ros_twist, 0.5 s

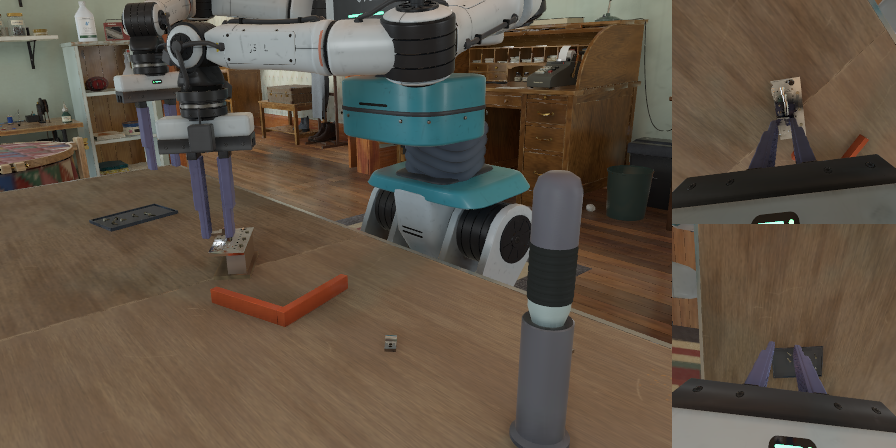R 469 -240 122, 0 0 -100, 100 0 0, 35. L 511 84 71, 0 0 -100, -81 58 0, 23. Base. Camera 829 835 323, -55 -78 -30, -81 59 -5

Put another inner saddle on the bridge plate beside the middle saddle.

right_twist: {linear: {x: 0.000, y: 0.000, z: 0.000}, angular: {x: 0.00, y: 0.00, z: 0.00}}
right_gripper: {position: 0.035}
left_twist: {linear: {x: -0.003, y: 0.001, z: -0.024}, angular: {x: 0.01, y: -0.03, z: 0.02}}
left_gripper: {position: 0.000}
cmd_vel: {linear: {x: 0.000, y: 0.000}, angular: {z: 0.000}}
